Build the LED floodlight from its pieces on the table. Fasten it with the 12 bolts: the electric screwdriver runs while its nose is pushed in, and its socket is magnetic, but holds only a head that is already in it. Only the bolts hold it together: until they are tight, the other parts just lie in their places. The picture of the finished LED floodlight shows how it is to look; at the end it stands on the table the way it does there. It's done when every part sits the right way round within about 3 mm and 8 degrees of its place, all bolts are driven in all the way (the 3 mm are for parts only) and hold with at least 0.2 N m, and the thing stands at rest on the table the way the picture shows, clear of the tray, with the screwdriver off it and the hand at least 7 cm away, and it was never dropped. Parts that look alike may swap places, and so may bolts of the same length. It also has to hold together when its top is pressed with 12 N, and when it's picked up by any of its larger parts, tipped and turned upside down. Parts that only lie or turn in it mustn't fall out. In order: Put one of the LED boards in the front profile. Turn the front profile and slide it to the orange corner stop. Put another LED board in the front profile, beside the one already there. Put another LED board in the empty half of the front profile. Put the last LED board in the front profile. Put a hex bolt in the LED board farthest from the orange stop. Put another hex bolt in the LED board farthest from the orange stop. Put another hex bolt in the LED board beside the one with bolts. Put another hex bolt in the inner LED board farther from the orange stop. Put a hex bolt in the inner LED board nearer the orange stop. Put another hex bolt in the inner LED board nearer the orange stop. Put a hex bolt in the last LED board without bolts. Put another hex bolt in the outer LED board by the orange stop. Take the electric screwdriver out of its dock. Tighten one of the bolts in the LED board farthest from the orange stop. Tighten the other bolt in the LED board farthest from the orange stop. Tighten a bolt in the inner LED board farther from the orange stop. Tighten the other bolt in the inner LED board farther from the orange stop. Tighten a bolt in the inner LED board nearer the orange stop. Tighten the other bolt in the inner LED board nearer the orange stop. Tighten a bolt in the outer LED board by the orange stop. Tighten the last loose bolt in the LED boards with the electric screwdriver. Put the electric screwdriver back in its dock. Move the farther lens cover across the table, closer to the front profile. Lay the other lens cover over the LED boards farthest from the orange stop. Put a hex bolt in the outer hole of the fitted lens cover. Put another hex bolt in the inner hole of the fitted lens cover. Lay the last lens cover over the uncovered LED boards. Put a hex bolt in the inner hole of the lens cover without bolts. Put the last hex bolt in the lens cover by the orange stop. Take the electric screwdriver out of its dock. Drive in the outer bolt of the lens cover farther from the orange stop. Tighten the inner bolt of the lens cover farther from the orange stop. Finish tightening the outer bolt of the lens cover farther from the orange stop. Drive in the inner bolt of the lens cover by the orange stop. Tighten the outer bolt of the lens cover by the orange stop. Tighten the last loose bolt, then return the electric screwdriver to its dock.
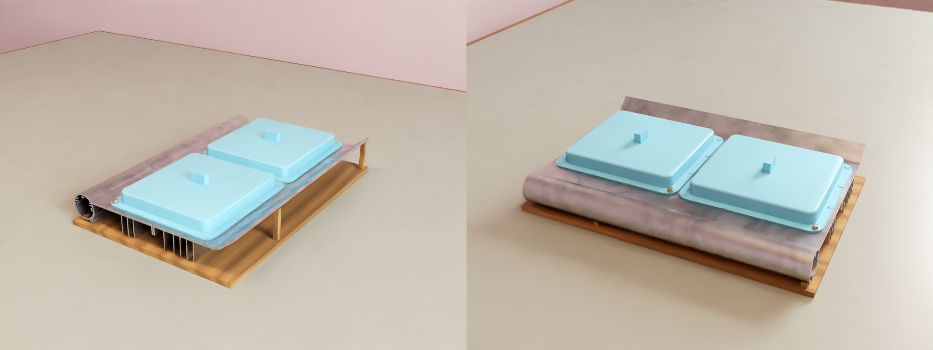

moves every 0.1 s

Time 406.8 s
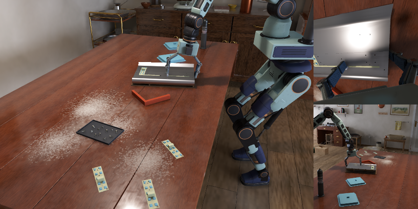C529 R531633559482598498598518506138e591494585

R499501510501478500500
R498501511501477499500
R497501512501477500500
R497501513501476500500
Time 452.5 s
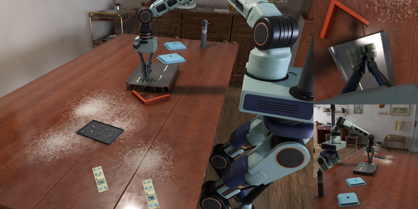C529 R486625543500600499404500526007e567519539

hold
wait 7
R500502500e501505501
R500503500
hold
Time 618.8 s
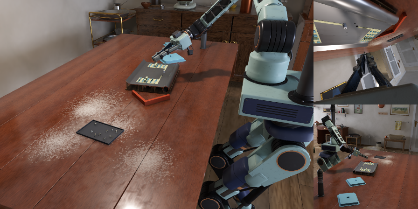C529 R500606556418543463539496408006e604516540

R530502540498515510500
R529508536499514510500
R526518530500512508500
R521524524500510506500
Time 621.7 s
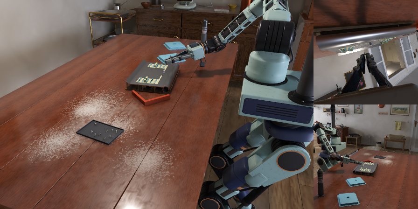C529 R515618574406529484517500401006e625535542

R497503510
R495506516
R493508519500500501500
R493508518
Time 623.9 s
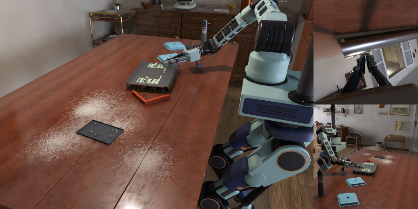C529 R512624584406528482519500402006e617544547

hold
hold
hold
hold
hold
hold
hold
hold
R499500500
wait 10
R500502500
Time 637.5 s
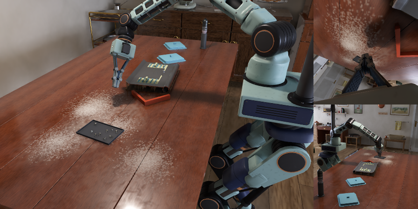C529 R454617502480579441587541526000e543521525

R483504453512476506500
R485504452512476506500
R486504452512477506500e475498468
R486504452512477506500
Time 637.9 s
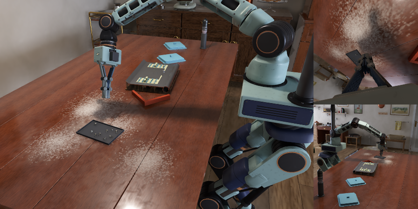C529 R445619479495589454564538566000e530520511

R487505453511477507500
R488505453510477507500
R489507452510477507500
R490508453510479507500
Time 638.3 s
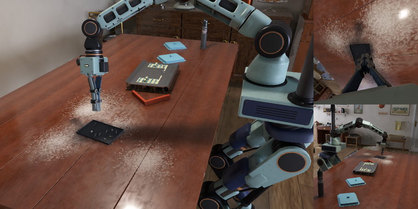C529 R439622458500595468533530589000e520520495

R492510453509480507500
R493513456508481507500
R495517467506486506500e490509478
R496518480503492504500
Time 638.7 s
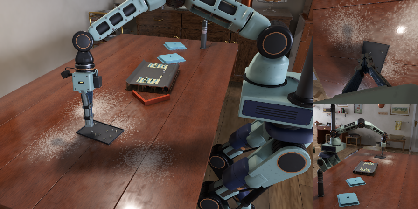C529 R436628442498598479508522597000e514523482

R499515491501496502500
R500511497
R501508499
R501505500
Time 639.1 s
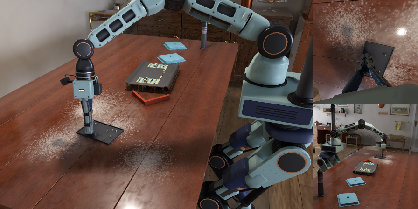C529 R436633440498598479505521598000e512526480

R500502500
hold
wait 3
R500500501
R501501503500500499500
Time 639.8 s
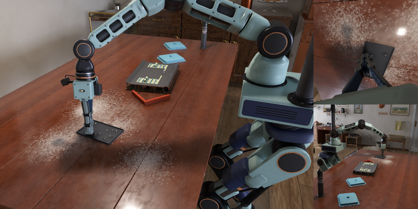C529 R436633440498598479505521598000e512526480

R501501505
R501500505
R502499504
R501500503
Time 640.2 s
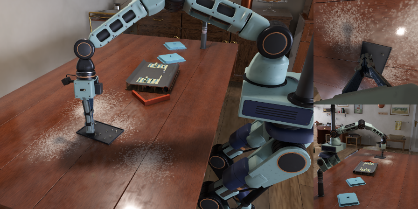C529 R437633442498598479505521598000e513526482

R500500503
hold
hold
hold
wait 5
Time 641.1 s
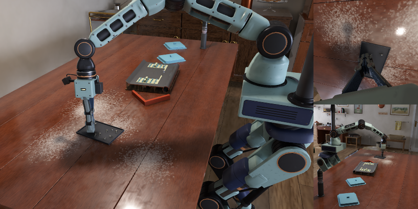C529 R437633443498598479505521598000e513526482

R500498499
R500493499501502499500
R499488499503506499500
R498488501504511498500
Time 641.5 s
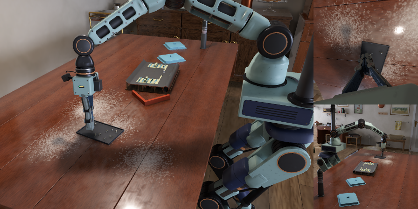C529 R436630443498598482512519598000e513524480

R499491503505515498500
R498493505506517498500
R498494504506517498514
R497495505506516499510
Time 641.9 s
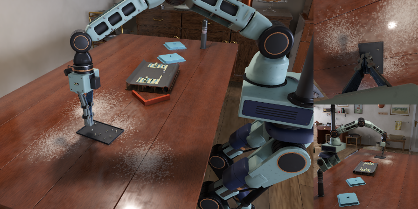C529 R436627444498599489534511593000e514520474

R498496505506516499500
R498497505506517499500
R497498505506517500500
R498500505505515500500
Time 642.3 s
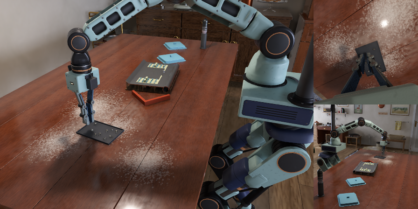C529 R435626447497600499559502581010e513519468

R499501504504512500500
R499502502503507500500
R500501500
hold
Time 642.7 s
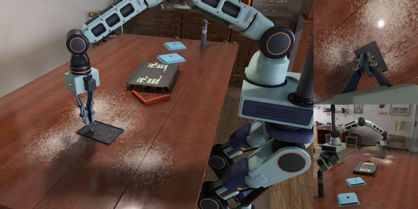C529 R434626448498600502566500575010e513519466

hold
hold
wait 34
R500501499500502500500
R501502498500507500500
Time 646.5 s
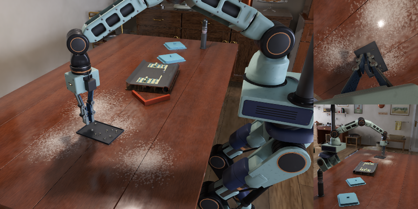C529 R434626448498600502567500575010e513519465

R502503497500510500500
R503503496500511500500
R503503496500511500500
R503503497500511500500
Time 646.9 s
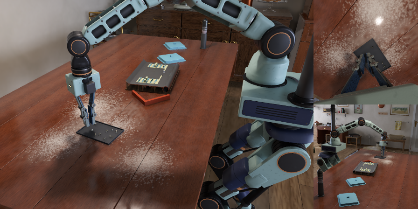C529 R435627446498600503578500563010e513519463

R503504497500511500500
R503504497500510500500
R502504497500510500500
R502503496500510500500
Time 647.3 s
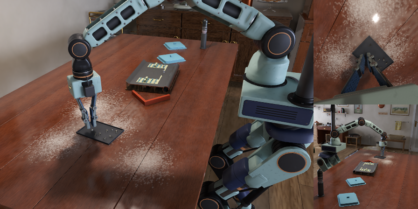C529 R437629445498600503587500550010e513518462

R502504496500510500500
R502504497500510500500
R502504498500509500500
R502504498500507500500
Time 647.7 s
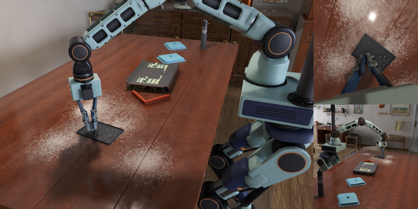C529 R437631444499600503593500536010e513519460

R501505499500505500500e499502501
R501506500
R500505500
R500504500
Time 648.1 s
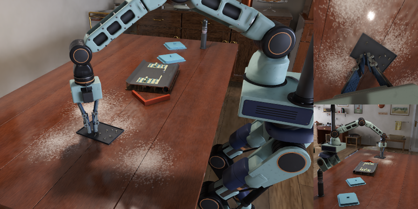C529 R438633443499600503595500532010e513520460

R500504500
R500505500
R500504500
R500500500
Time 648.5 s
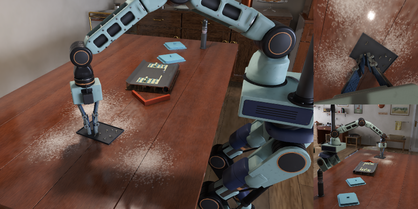C529 R438634443499600503595500532010e512520460

hold
hold
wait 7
R500500500500500500495
R500500500500500500495
